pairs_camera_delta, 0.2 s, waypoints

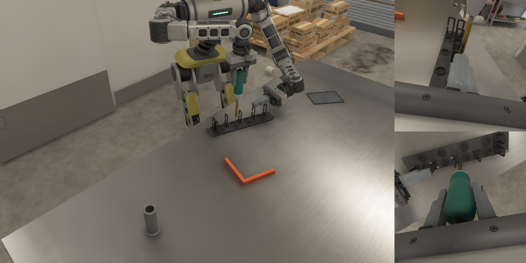R 163 -197 1263, 1 78 62, -91 25 -31, 36. L 245 -116 1362, -89 42 -18, -41 -56 72, 0. Base. Camera 1590, 0 -78 -62

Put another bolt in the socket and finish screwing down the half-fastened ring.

R: position x=+1 y=+2 z=+0 rotation rx=+0.1 ry=+0.0 rz=+0.0 grip=-10 | L: position x=+1 y=+6 z=+6 rotation rx=+1.0 ry=+0.6 rz=-0.9 grip=+1
